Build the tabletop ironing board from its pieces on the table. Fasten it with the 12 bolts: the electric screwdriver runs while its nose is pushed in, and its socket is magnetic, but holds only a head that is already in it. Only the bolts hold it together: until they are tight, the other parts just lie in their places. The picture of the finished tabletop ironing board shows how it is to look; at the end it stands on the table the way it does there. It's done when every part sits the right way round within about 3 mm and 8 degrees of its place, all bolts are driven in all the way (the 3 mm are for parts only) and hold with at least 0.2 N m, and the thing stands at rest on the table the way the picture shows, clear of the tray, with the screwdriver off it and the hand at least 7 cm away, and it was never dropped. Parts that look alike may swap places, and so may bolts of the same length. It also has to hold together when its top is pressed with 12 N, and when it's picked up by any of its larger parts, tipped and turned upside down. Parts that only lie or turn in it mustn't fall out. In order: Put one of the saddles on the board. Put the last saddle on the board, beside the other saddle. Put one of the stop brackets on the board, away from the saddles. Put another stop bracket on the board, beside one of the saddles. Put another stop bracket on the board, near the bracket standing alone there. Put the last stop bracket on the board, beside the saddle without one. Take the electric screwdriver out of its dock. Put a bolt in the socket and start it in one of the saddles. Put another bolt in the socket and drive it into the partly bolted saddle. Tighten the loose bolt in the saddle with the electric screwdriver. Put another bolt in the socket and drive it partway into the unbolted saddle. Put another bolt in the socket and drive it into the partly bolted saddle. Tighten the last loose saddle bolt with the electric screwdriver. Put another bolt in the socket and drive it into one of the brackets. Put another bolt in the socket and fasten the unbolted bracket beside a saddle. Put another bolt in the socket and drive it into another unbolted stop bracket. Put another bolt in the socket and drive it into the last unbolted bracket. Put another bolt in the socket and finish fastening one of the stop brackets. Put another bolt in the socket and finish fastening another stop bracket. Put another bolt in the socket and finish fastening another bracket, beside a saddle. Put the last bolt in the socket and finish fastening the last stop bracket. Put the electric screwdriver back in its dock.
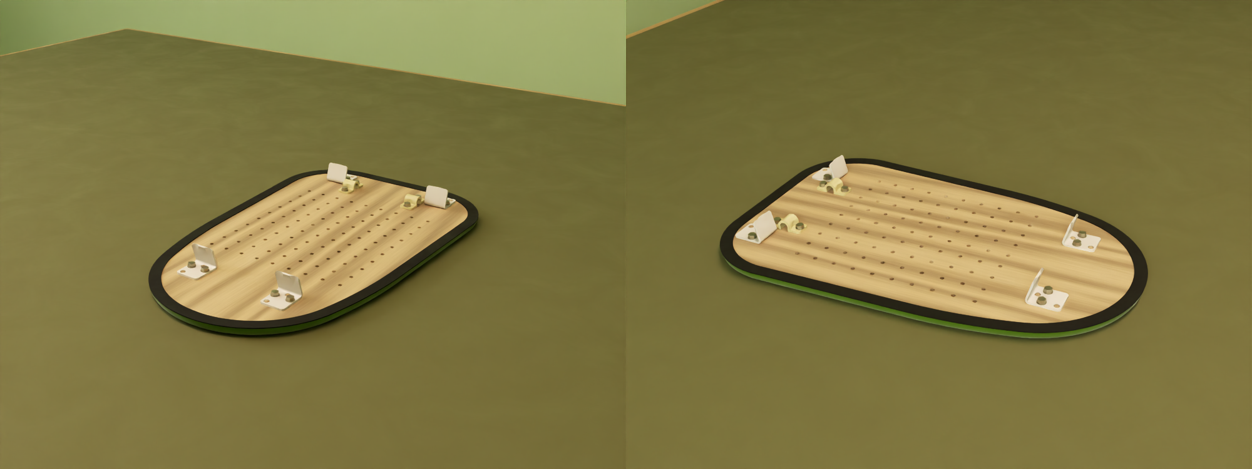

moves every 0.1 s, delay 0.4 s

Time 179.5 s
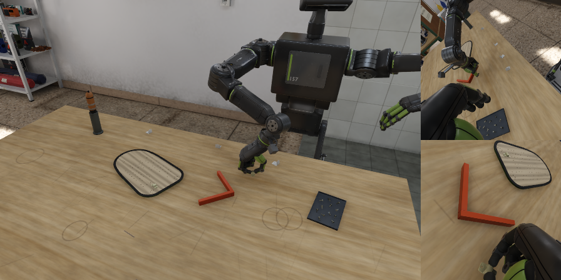C532 R533670457525597502404524513002t517534606i518557608m507545565r490541558l479540553e504598517 L647612437500600500592500460096t515512623i521394624m504394625r487393622l472396602e715574481

R450500502494483500500
R450499503493483503500
R450499505493483506500
R450498506494484508500
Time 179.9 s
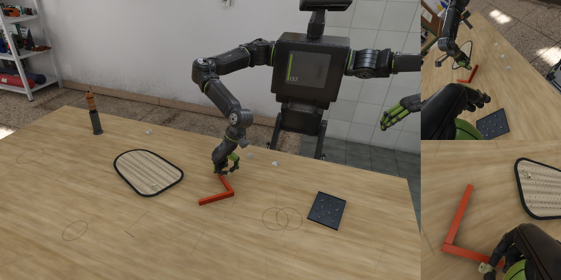C532 R511671459534594502407534487002t517534606i518557608m507545565r490541558l479540553e491598533 L648612437500600500592500460096t515512623i521394624m504394625r487393622l472396602e716574481

R451497505495484510500
R452497506496484512500
R454498507497485513500
R458503507497486513500
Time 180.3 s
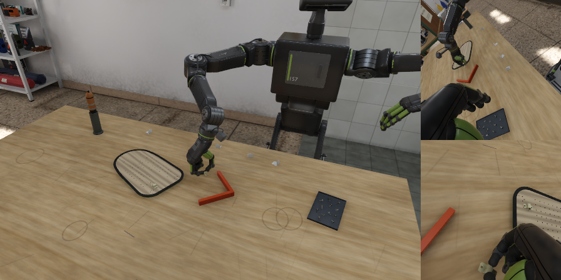C532 R489671460528596502412526461002t517534606i518557608m507545565r490541558l479540553e485597544 L648612437500600500592500460096t515512623i521394624m504394625r487393622l472396602e715574481

R463509506497487512500
R477514505498492508500
R492515503
R500511502499500501500
